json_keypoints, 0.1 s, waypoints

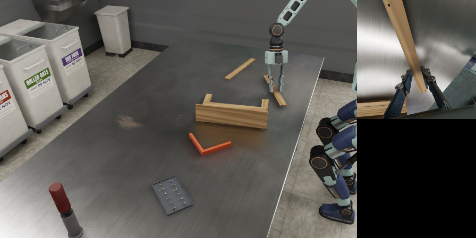R 427 135 33, -18 29 -94, -86 -51 0, 30. Base. Camera 189 1528 859, 41 -69 -59, -88 -47 -6
{"arm": {"points": [448.0, 100.1, 145.2, 448.1, 148.0, 32.4, 405.1, 122.5, 32.6]}, "base": [0.0, 0.0, 0.000]}

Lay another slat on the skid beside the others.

{"arm": {"points": [478.0, 139.3, 165.3, 465.6, 184.2, 53.2, 439.7, 159.0, 51.8]}, "base": [0.0, -0.2, 0.000]}
